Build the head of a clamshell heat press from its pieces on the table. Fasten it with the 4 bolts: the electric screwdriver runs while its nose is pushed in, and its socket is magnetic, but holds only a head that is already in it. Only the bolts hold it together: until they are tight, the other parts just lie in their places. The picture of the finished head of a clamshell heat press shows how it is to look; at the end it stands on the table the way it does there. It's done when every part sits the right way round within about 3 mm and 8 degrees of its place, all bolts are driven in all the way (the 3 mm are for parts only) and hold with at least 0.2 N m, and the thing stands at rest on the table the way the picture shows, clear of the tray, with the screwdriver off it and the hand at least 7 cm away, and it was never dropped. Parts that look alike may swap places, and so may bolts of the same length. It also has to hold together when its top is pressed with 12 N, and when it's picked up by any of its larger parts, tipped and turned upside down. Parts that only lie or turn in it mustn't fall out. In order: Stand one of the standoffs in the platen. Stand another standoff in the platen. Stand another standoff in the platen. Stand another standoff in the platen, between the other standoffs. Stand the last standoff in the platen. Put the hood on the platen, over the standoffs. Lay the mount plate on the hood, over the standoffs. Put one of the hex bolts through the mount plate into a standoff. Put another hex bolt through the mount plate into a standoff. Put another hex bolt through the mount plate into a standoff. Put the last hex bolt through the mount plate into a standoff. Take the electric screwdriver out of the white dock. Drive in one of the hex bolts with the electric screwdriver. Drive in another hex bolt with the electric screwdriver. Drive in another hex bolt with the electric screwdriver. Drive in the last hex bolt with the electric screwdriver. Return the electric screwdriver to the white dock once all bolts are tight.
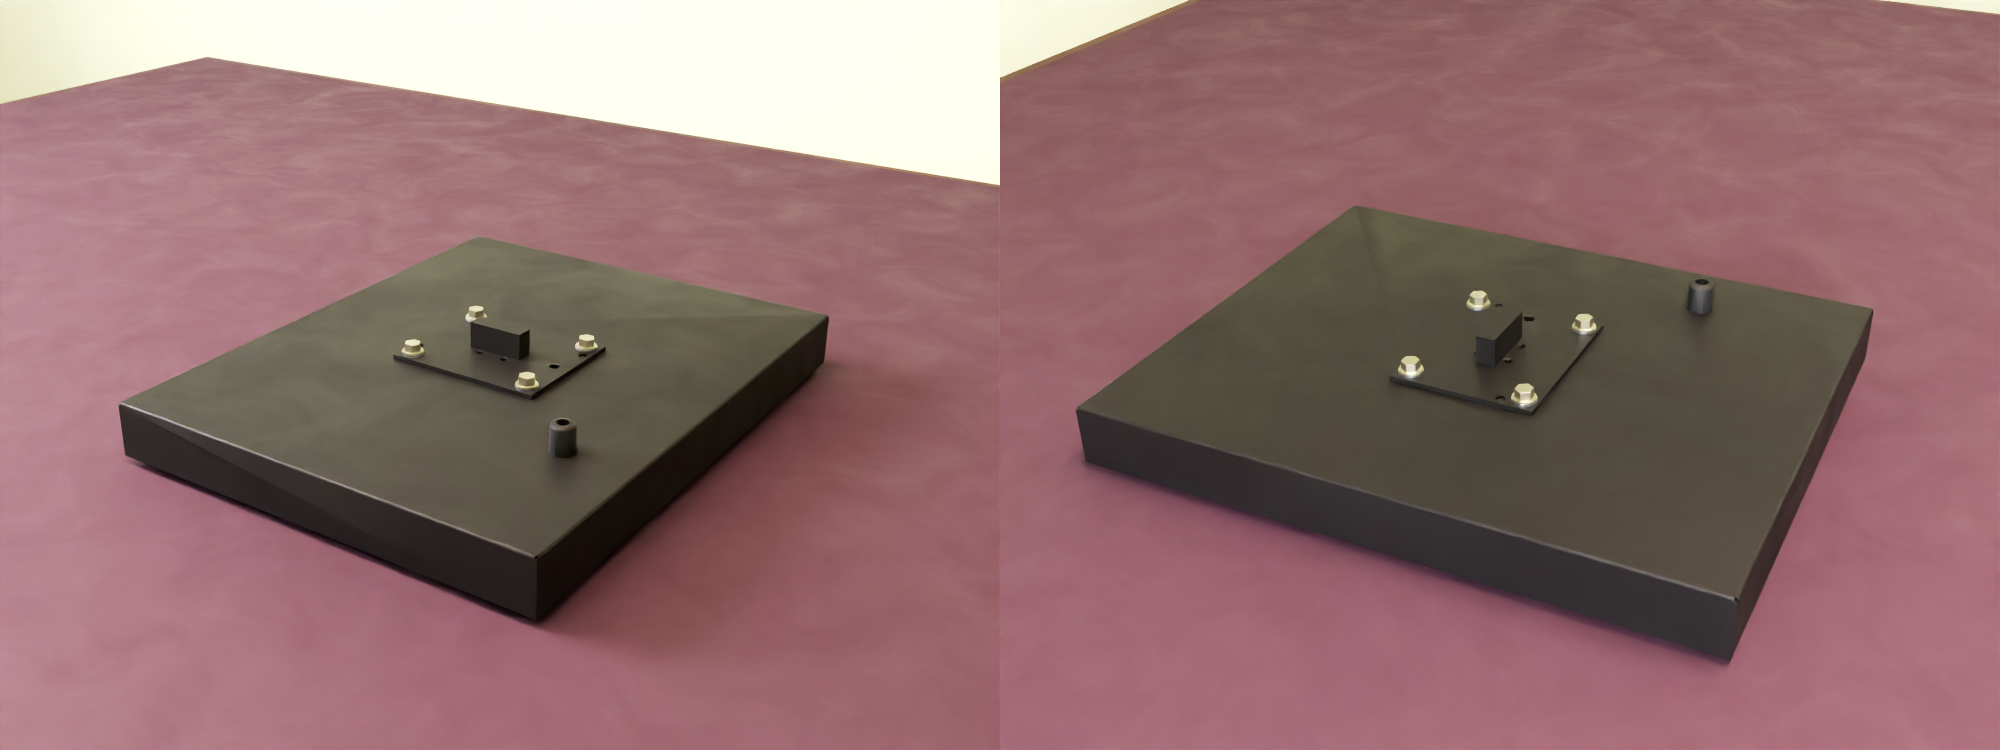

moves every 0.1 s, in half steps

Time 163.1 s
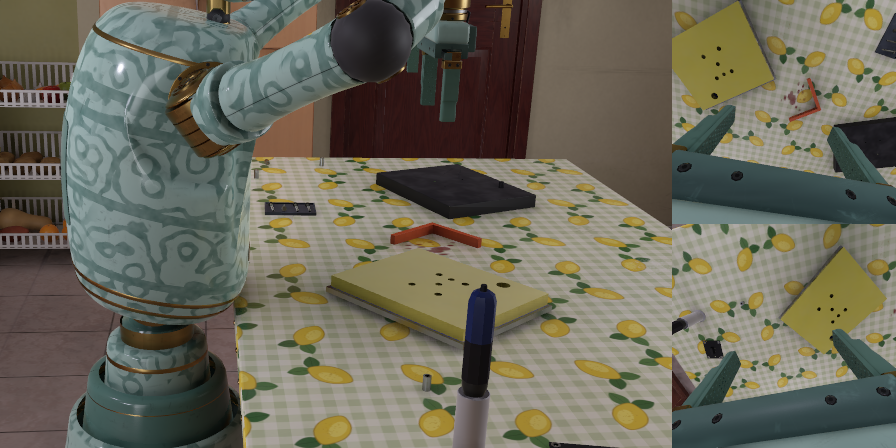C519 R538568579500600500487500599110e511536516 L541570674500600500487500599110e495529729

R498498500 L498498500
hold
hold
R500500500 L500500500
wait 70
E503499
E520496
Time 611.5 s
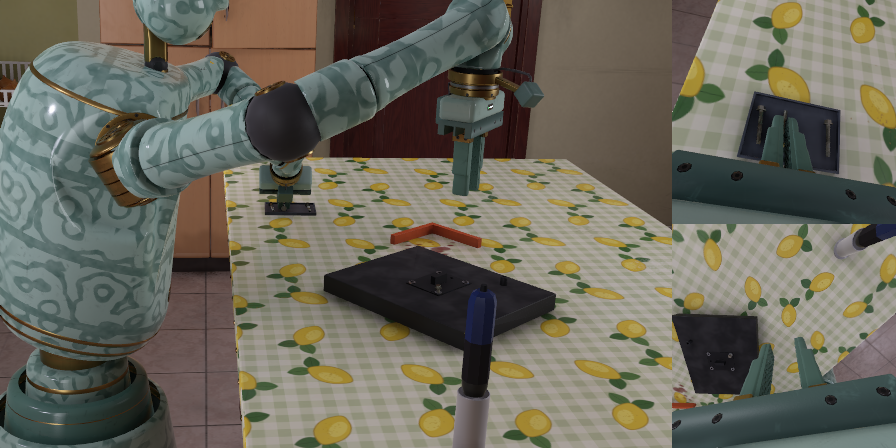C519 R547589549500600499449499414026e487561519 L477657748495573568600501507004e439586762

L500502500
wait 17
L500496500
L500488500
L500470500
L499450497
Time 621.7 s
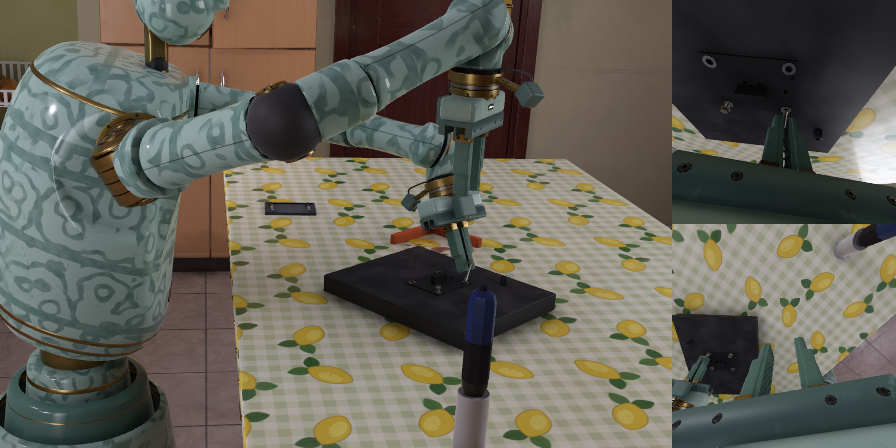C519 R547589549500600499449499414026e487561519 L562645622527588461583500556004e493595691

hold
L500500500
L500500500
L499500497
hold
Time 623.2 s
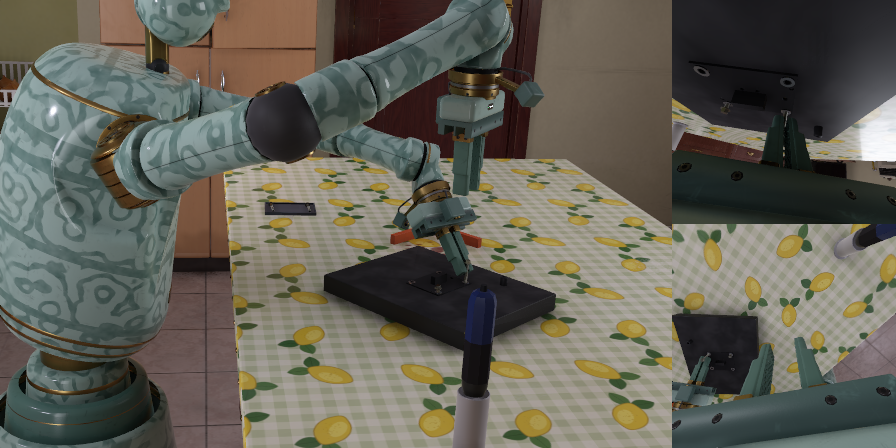C519 R547589549500600499449499414026e487562519 L561646622538574444583500556004e491602705

L497504501
hold
L498502499
L498502499
L498504499
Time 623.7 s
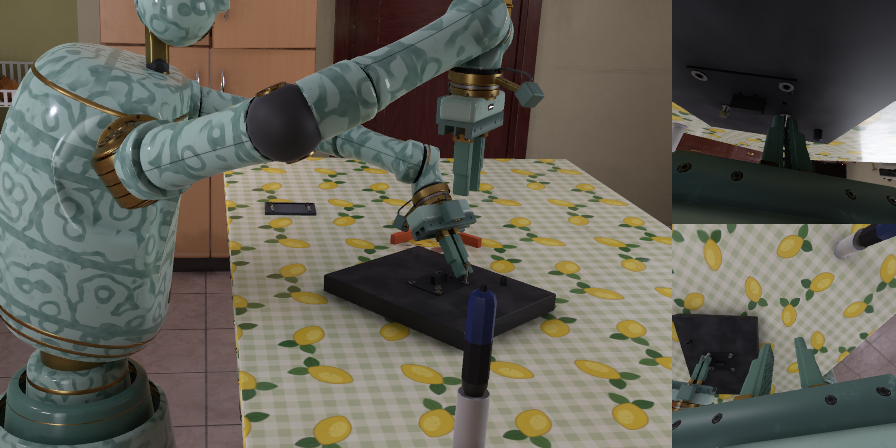C519 R547589549500600499449499414026e487562519 L561647622538574444583500556004e490603705

L497504501
hold
L498500499
hold
hold
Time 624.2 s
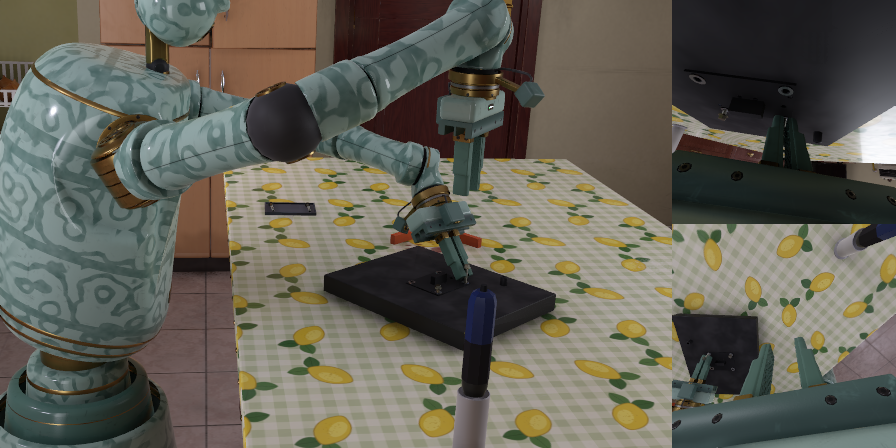C519 R547589549500600499449499414026e487562519 L561648622538574445583500556004e490603705

hold
hold
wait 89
L499498502500500500516
hold
hold
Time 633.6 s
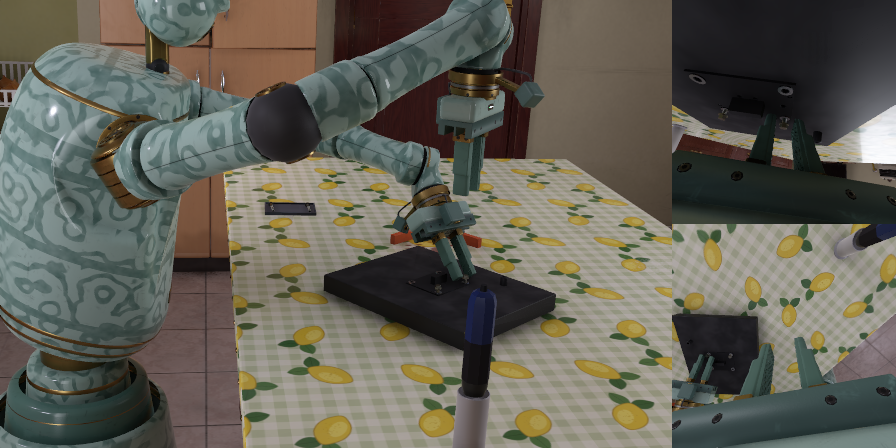C519 R547589549500600499449499414026e487562519 L561648622538574445583500556020e490603705

L498498499
L498494499
L500486500
L496476505
L488462515500502500504
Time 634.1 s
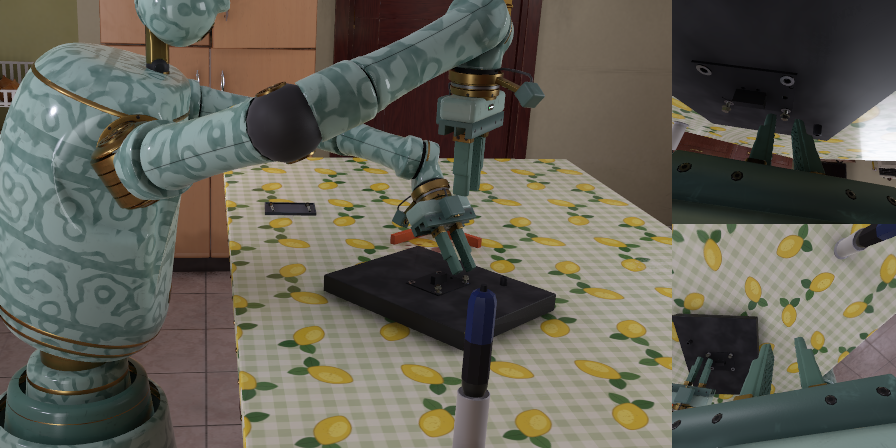C519 R547589549500600499449499414026e487562519 L561644623538574445583500556020e491602705

L475458531502504501500
L458464555504506501500
L445480571507506505503
L439490582507508505500
L436498585507508505503
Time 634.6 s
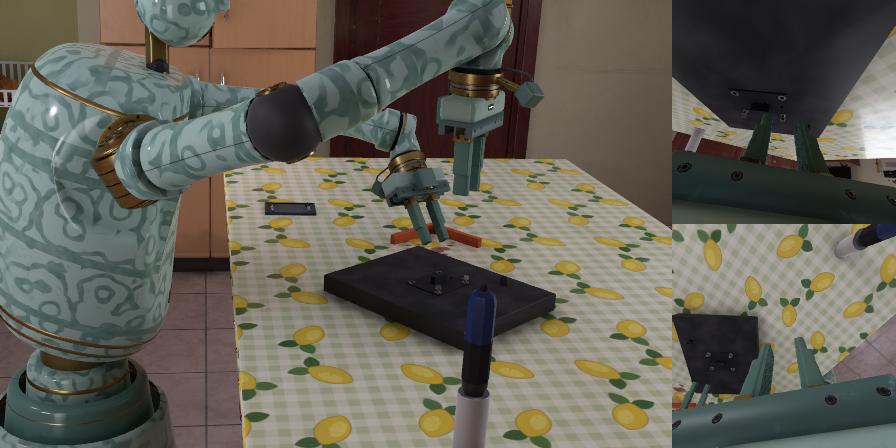C519 R547589549500600499449499414026e487562519 L548637640533577446586499551030e485597723

L435504587507508505500e453488579
L435506587508510507503
L433506586508510507500
L433506586509508505503
L436506585507508505500
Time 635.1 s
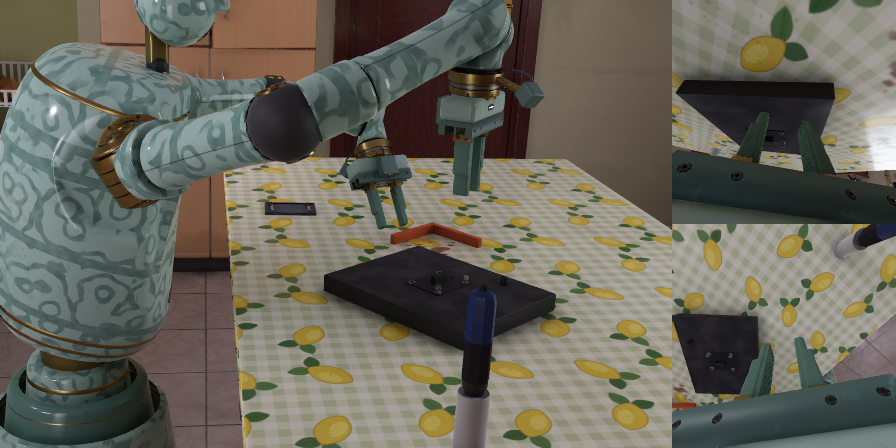C519 R547589549500600499449499414026e487562519 L531639664526582449589499545036e470595743

L436506585507508505503
L435506587509508505500
L435504587509510505503
L435504587509510505500
L435506587509508505503
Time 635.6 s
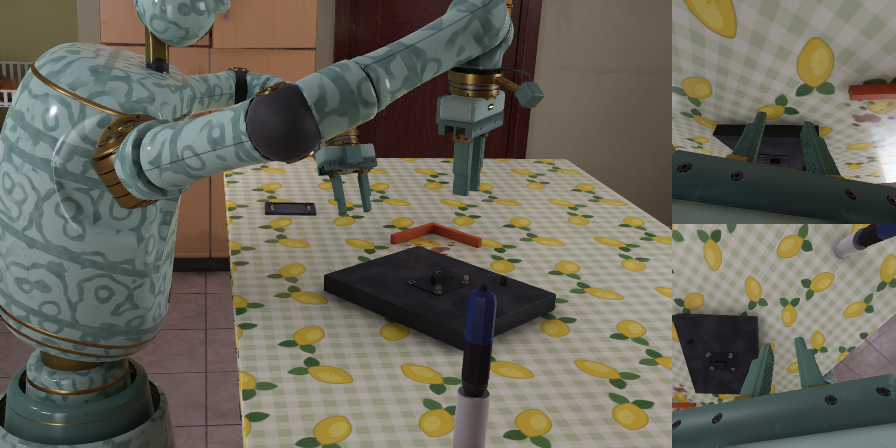C519 R547589549500600499449499414026e487562519 L514640687520586454592499538045e449594758

L435506587507508505500
L435504587507508505503
L435504587509508504500
L437504583509508504503
L436504585509510505500
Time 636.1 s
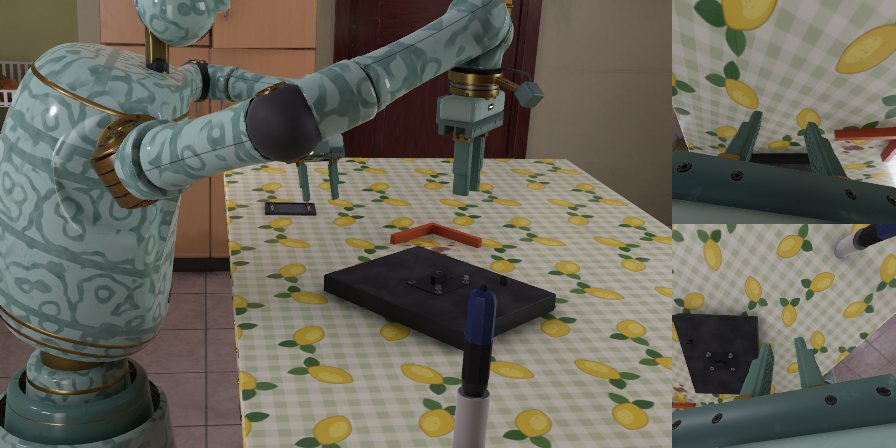C519 R547589549500600499449499414026e487562519 L496641710514590459595499531051e426592765

L437504587507510505503
L437504587507508503500
L437506587509508504503
L438508584509508504500
L442508579507508503500e441496493
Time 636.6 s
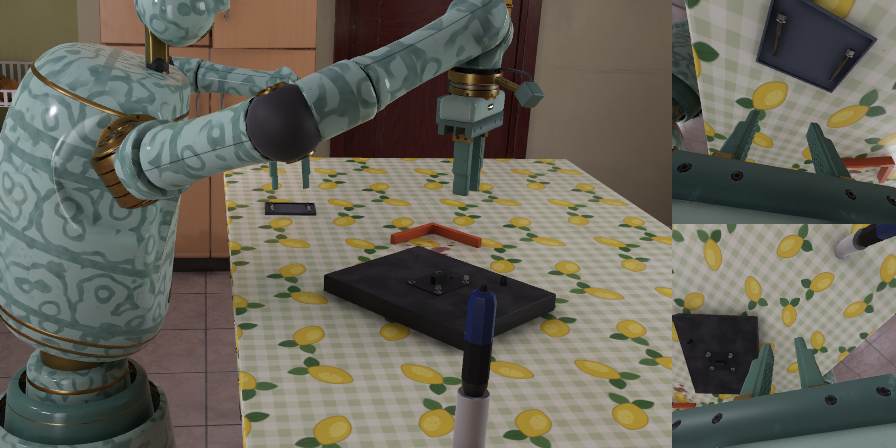C519 R547589549500600499449499414026e487562519 L480642733510593464597499524057e405588765

L450508569507506503500
L458510559506504502503
L465512549506504502500
L471514536
L484514520502502501500
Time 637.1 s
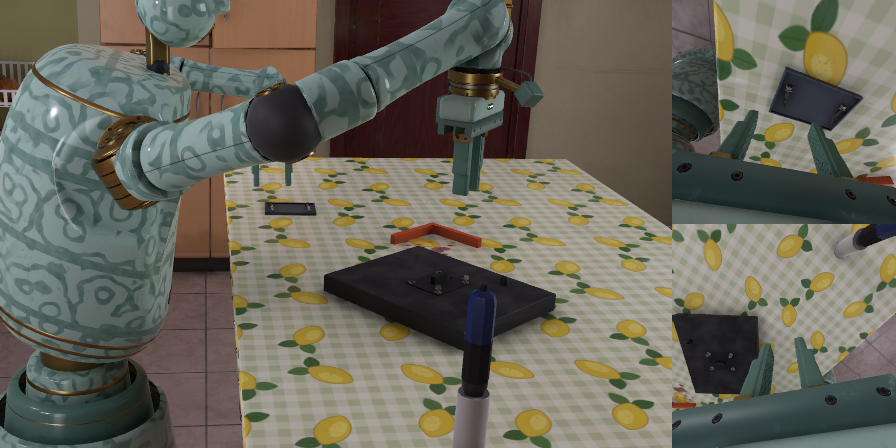C519 R547589549500600499449499414026e487562519 L471645746507594468598500521060e394587763

L495512507
hold
hold
hold
hold
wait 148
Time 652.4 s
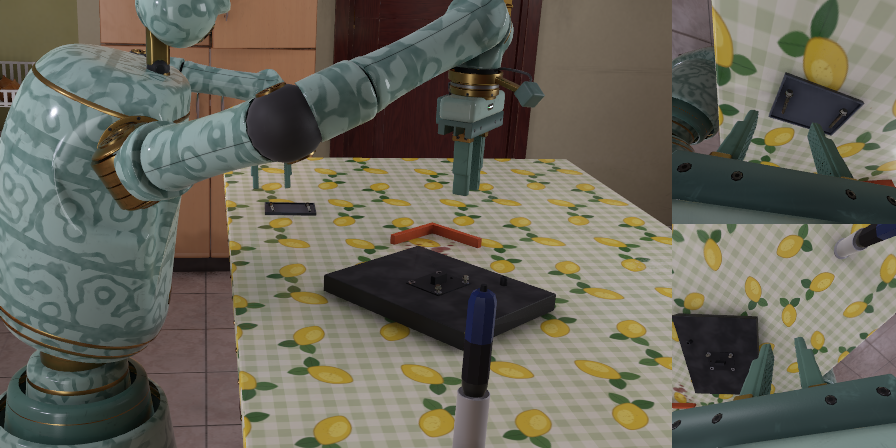C519 R547589549500600499449499414026e487562519 L470647747507594468598500520060e394587763

L500500500500500500497
L500502500496500500507
L499506497490500498489
L499508497484500496500
L499510497476500495478
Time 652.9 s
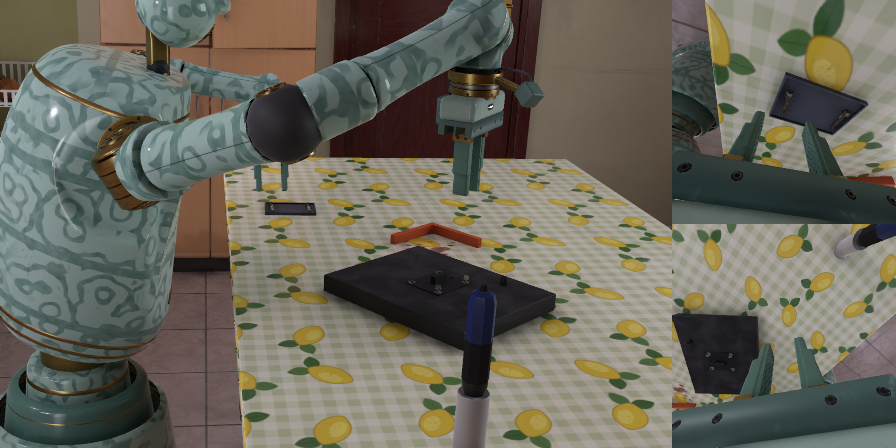C519 R547589549500600499449499414026e487562519 L470648746508591459598500520033e394587763

L500514494470502495500
L500514494469502492489
L502514494471500493500
L501512496476500495494
L499514497482500495500
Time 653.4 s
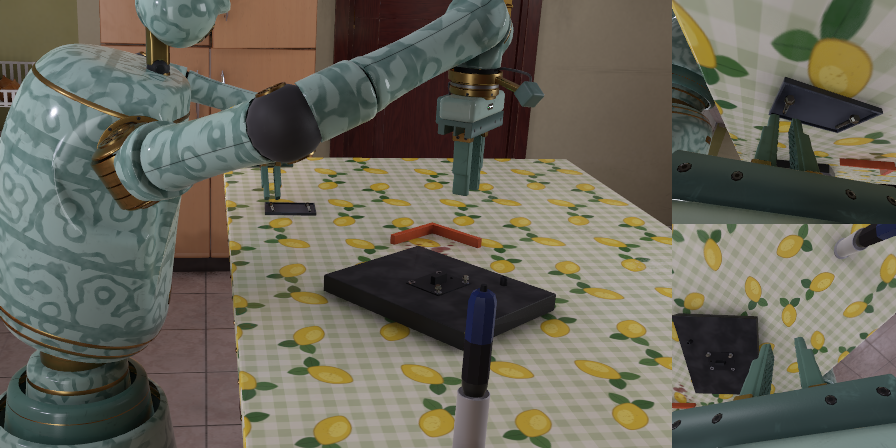C519 R547589549500600499449499414026e487562519 L471653745512577437598500519013e396588763

L499518497488500498500
L498518499494500498500
L500514500
L500506500
L502500501500500500503
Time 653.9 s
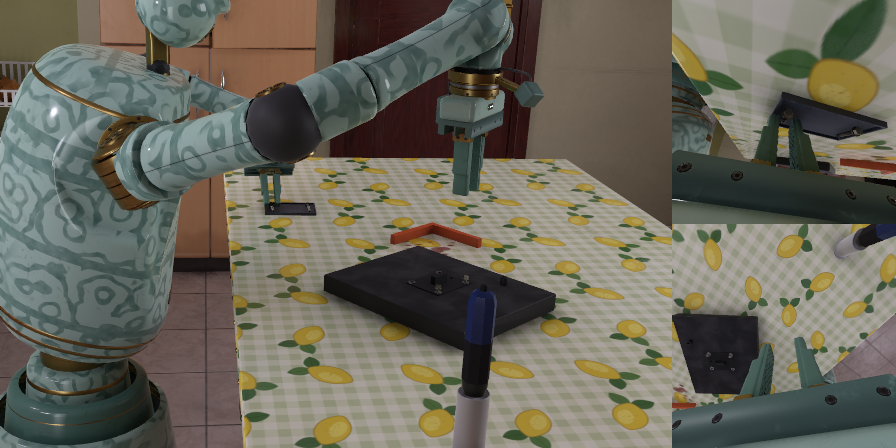C519 R547589549500600499449499414026e487562519 L471656745513574434598500519013e398589764

L506500502
L506500500500500500494
L506500500
L504502501
L502502501
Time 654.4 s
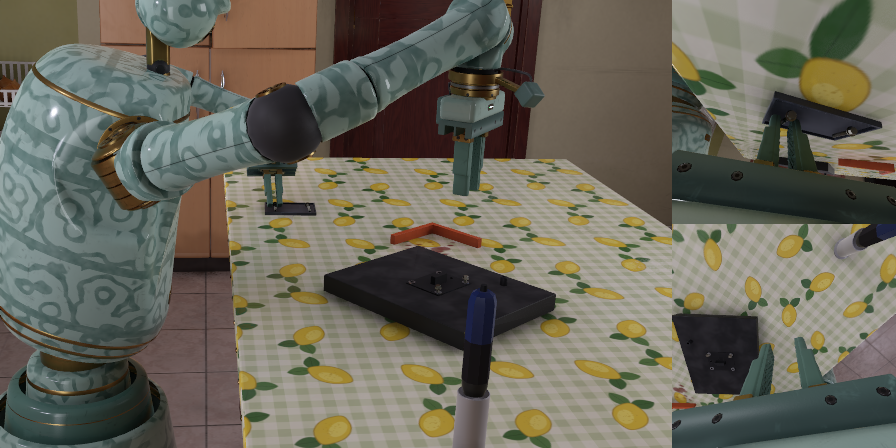C519 R547589549500600499449499414026e487562519 L472656745513574434598500519010e400590764

L500502500
L498504499
L498504499
hold
hold
L498502499500500500490
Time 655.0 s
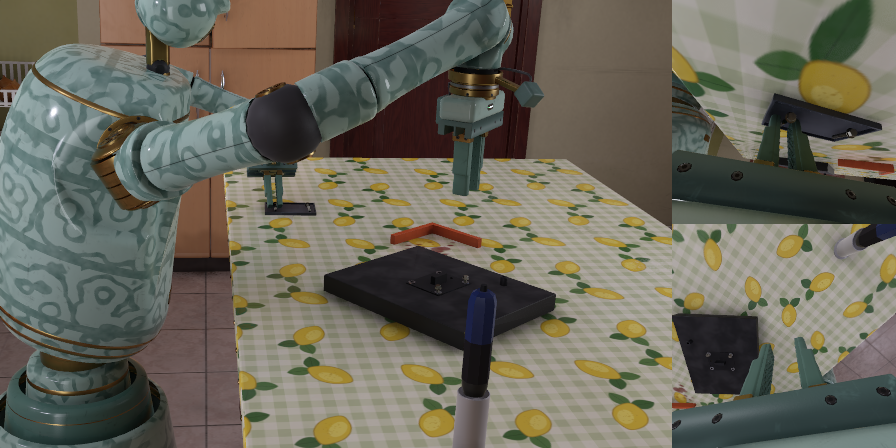C519 R547589549500600499449499414026e487562519 L472657745513574434598500519010e400590764

hold
hold
hold
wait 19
L500494500
L500484500
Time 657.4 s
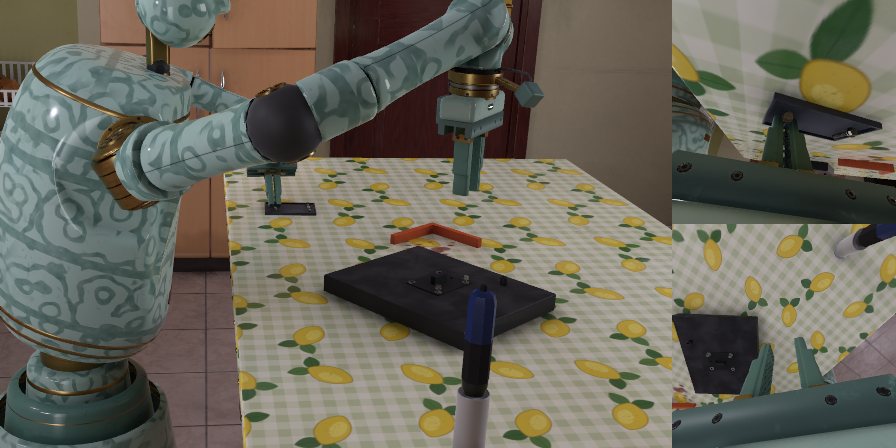C519 R547589549500600499449499414026e487562519 L472656745513574434598500519004e400590764

L500462500
L500442494502502501500
L509432476506508502500
L520434454512516502500
L529454436516524502500
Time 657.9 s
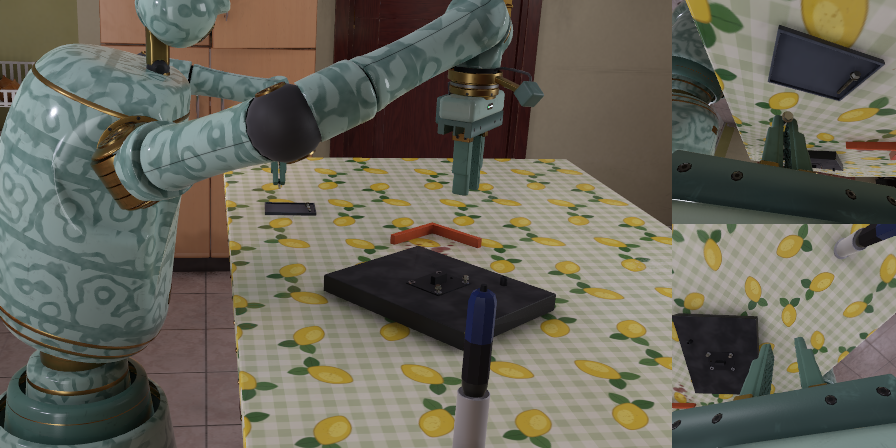C519 R547589549500600499449499414026e487562519 L475641738507579439599500511004e399588764

L533476425521528501500
L536490422521528501500
L535496424522528500500
L535498424520528497500e583502501
L535498424521528495500
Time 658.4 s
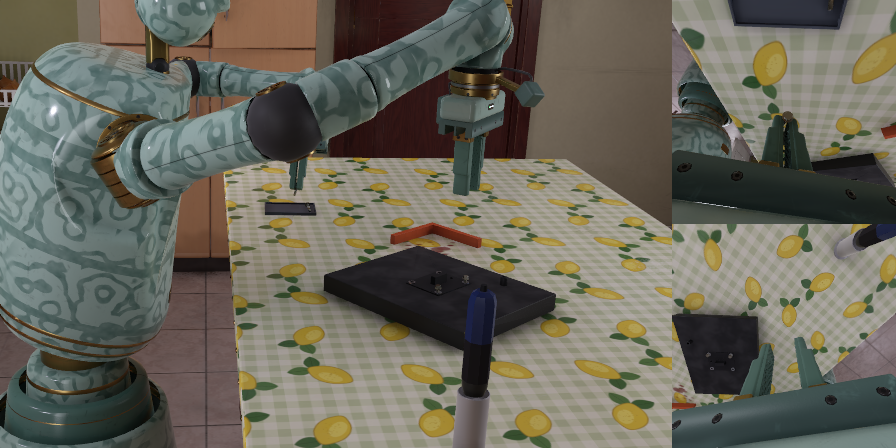C519 R547589549500600499449499414026e487561519 L486639717493589456599500484004e418590766

L535498425521528495500e594494489
L537500424521528495500
L540496423520528493500
L537496424521526491500
L537496424521528491500e602484457
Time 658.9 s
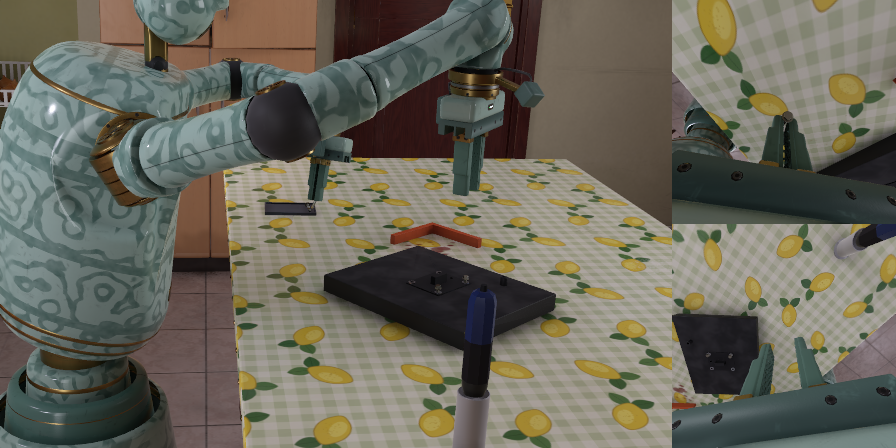C519 R547589549500600499449499414026e487561519 L496638696489597478591500458004e446589759

L539494425519528490500
L542494424518528487500
L542496424518528486500
L540496423516528485500
L541496421516528485500
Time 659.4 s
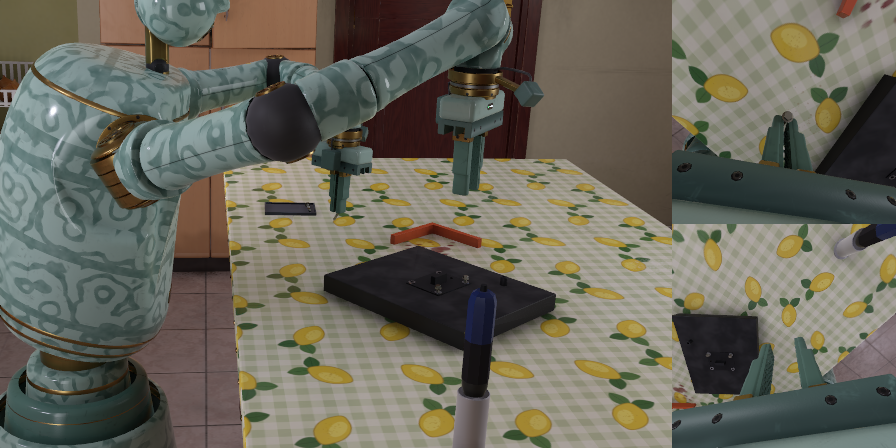C519 R547589549500600499449499414026e487562519 L508637675497600497576500435004e471584742

L542498424516526485500
L542496424515526484500
L542494422513528483500
L545494421513530482500
L545496421512528481500
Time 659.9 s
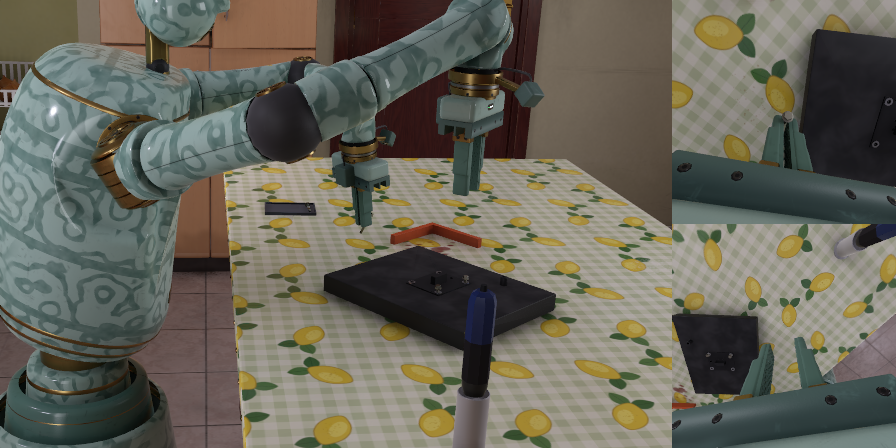C519 R547589549500600499449499414026e487562519 L520636653513599511557501418004e487581718

L545496421510528480500
L546494419510528478500
L546494419508528478500
L545496421508528479500
L544498425506528479500
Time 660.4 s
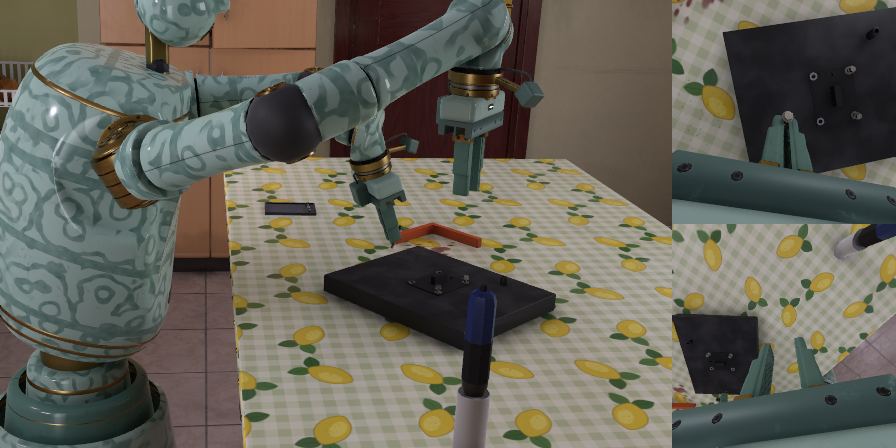C519 R547589549500600499449499414026e487562519 L532635631534593514534501406004e493583696

L536504432503524480500
L530510443502520484500
L524522460502514488500
L516532476501510492500
L508530490
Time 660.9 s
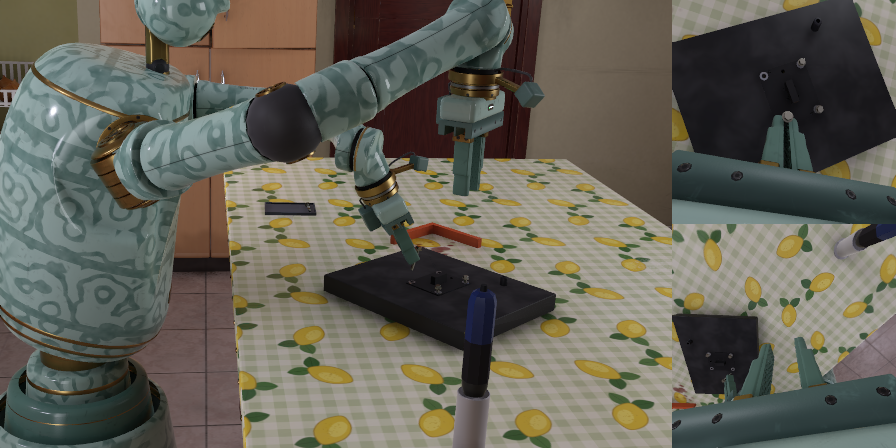C519 R547589549500600499449499414026e487562519 L538640619546588510520501402004e494590683

L503522499
L499512502
hold
hold
hold
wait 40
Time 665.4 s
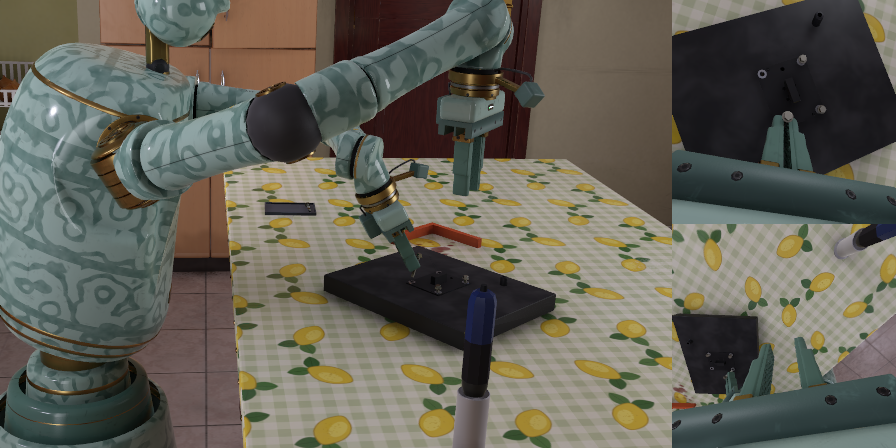C519 R547589549500600499449499414026e487562519 L539643619546588510520500402004e494592684

L497502501
L497508501
L498510499
L498510499
L498508499
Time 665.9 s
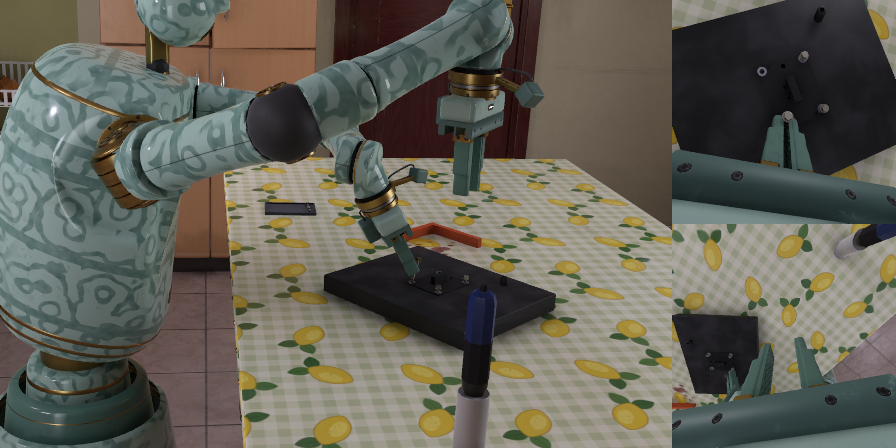C519 R547589549500600499449499414026e487562519 L538645619546588510520500402004e494593684

L498506499
hold
L500504500
hold
L502504501
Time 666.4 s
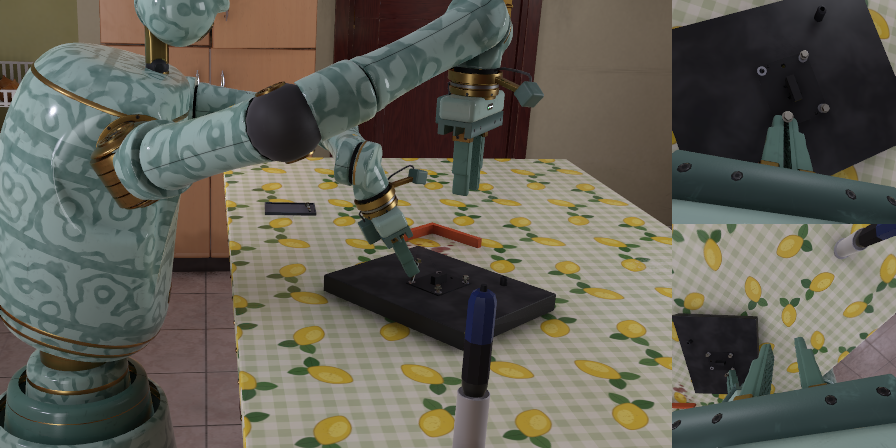C519 R547589549500600499449499414026e487562519 L539645619547588510520500402004e493594683

L502504501500500500500
L500504500502500494500
L500500500502500488500
L498498499503502482500
L498498499503500480500
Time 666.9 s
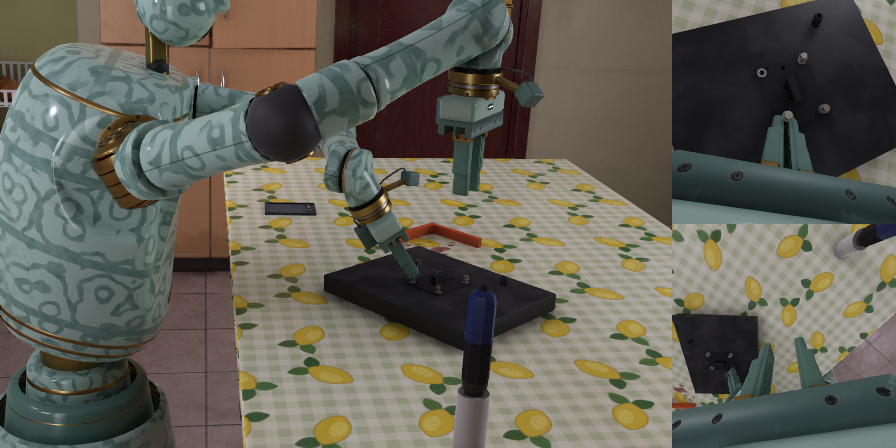C519 R547589549500600499449499414026e487562519 L538646619555583511519501402004e493594684

L496498499504500478500
L496498499503500480500
L496500499503500486500
L498502499501500492500
L498502499501500496500
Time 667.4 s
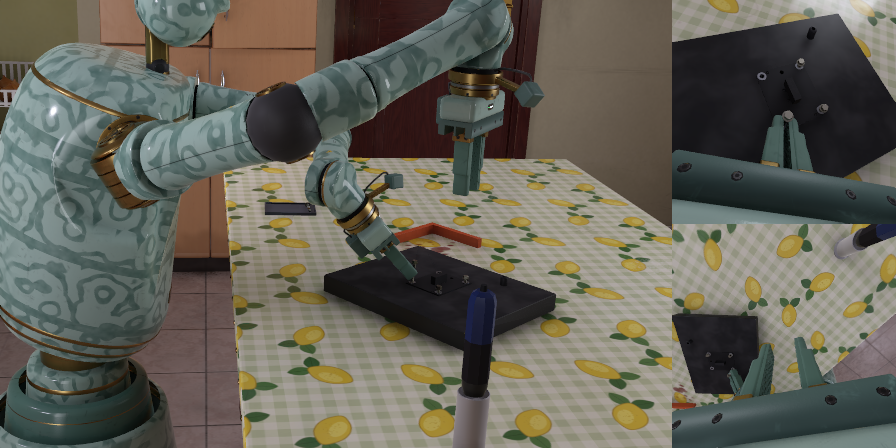C519 R547589549500600499449499414026e487562519 L538646619566574513520500402004e493594683

L498502499
L498502499
L498504499
L498504499
L498504499
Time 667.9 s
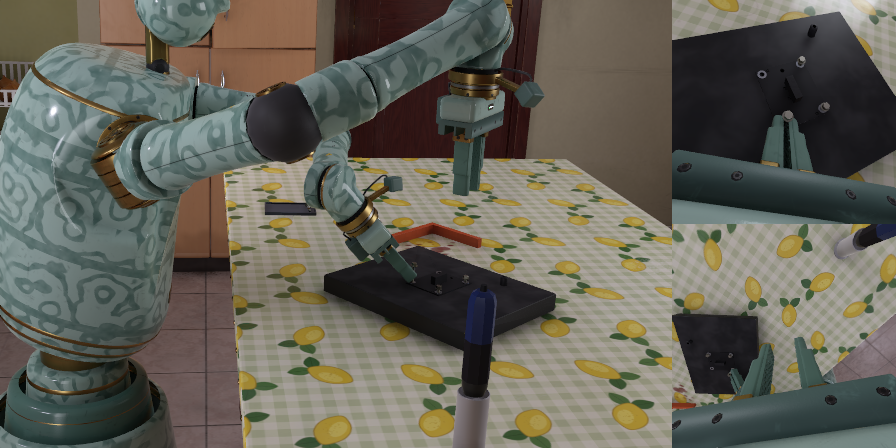C519 R547589549500600499449499414026e487562519 L538647619566574514520501402004e493595682

hold
hold
hold
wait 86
L498500499498500499516
L498498499
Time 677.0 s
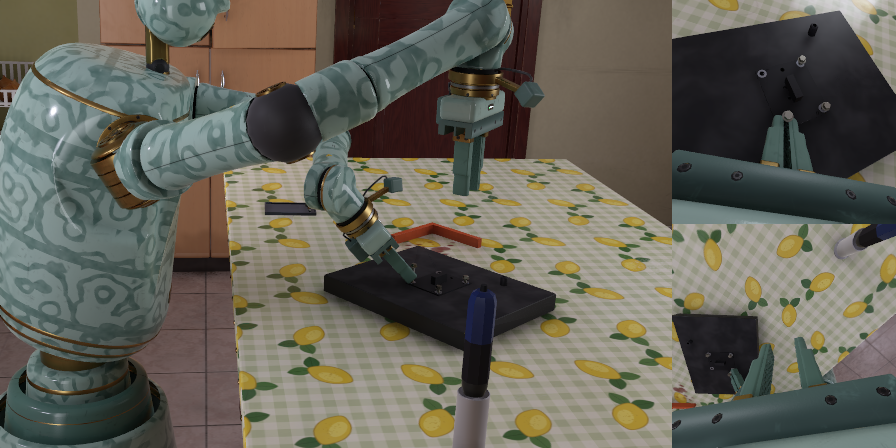C519 R547589549500600499449499414026e487562519 L538648619566574514520501402015e493595682

hold
hold
hold
L499490502
L497478503
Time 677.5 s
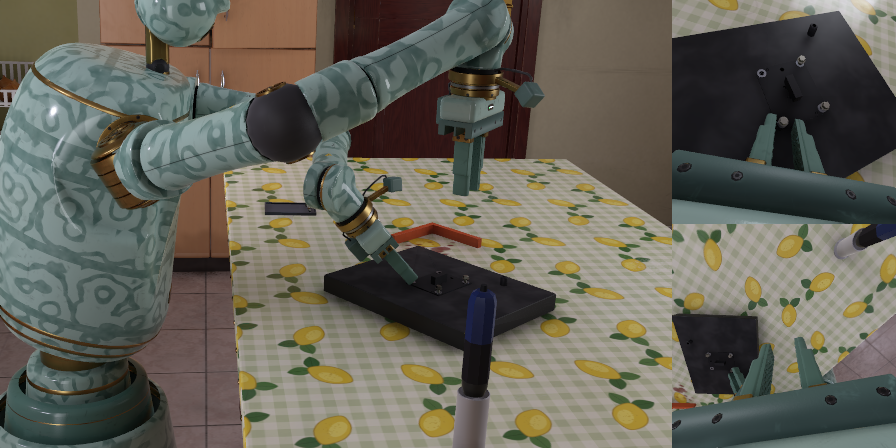C519 R547589549500600499449499414026e487562519 L538647619566574513520500402020e493595683

L493464512501496503504
L489454528500490506500
L479462554498482512500
L470478579495476518503
L467492588493472519500
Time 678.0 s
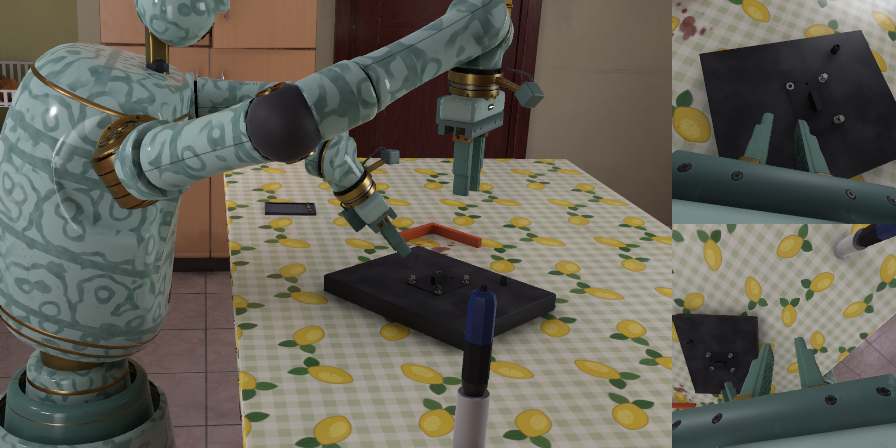C519 R547589549500600499449499414026e487562519 L534638630558579519531500405027e494586691

L465500592493470519503
L463504591492468521500
L463506591490468520503
L465506592490470520500e477494577
L465506592488468519503
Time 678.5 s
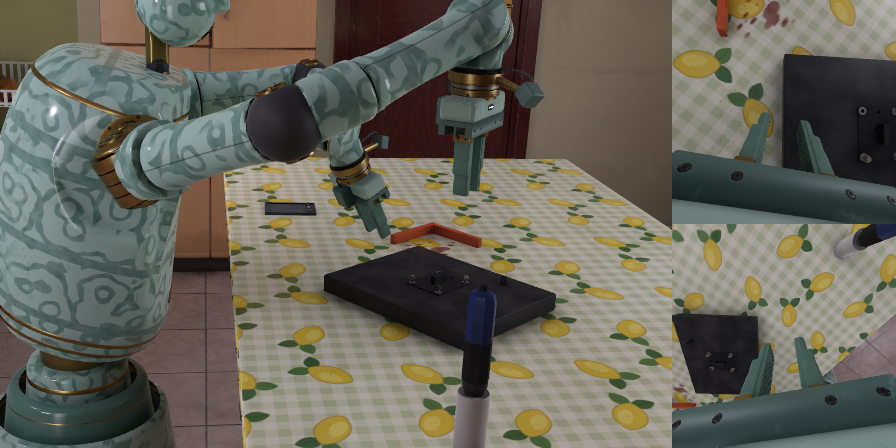C519 R547589549500600499449499414026e487561519 L524639654537590525556500417033e489581712

L464506589487468517500
L462508588487470517500
L463506591487470517500
L464504589485468516506
L465504587484468515500
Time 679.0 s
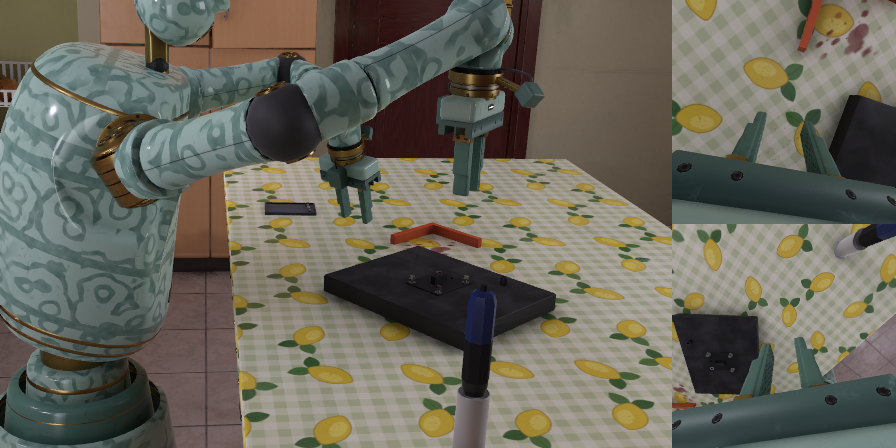C519 R547589549500600499449499414026e487561519 L516640676519596521576500434042e477581734

L465504587484470513500
L465504587483470511500
L466504585483470511505
L467504586483470511500
L468502584481470510503
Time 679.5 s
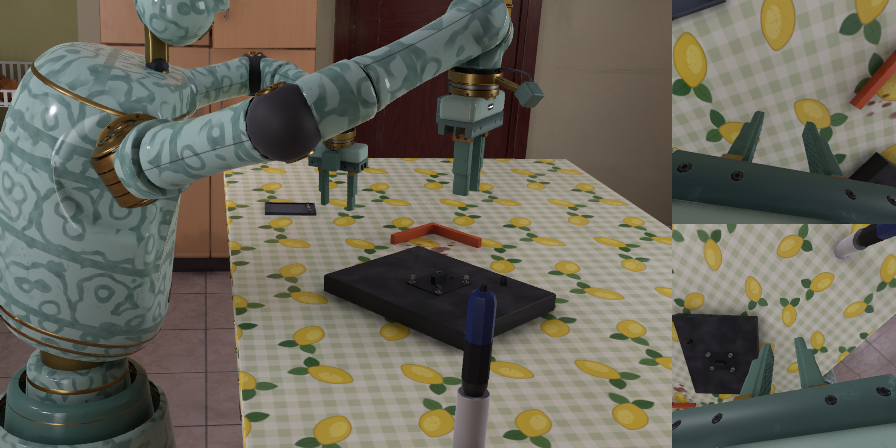C519 R547589549500600499449499414026e487561519 L506642703503600506592500461047e456585754

L469502582480470507500
L468504584481470506503
L469504582481470504500
L471502583481470504503
L473502582480472503500
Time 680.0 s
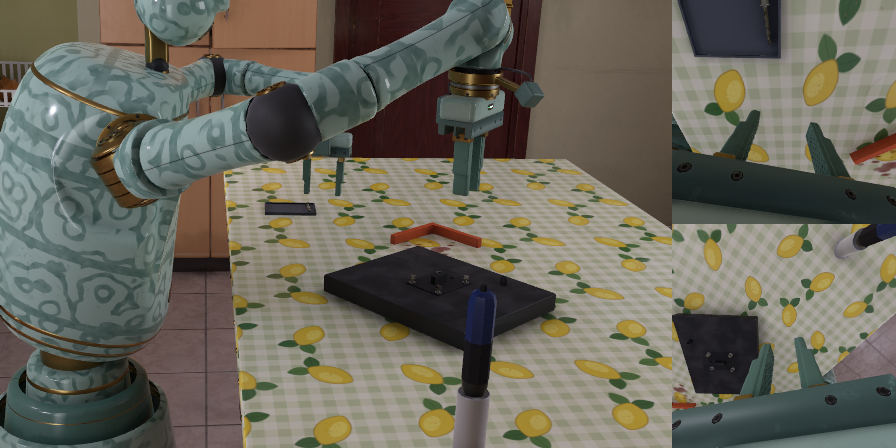C519 R547589549500600499449499414026e487561519 L498643725499599487599500489056e433588764

L473504582480472501500
L475504578483472500500
L478506571483476500504
L481508557487480499500
L486512544490484498500
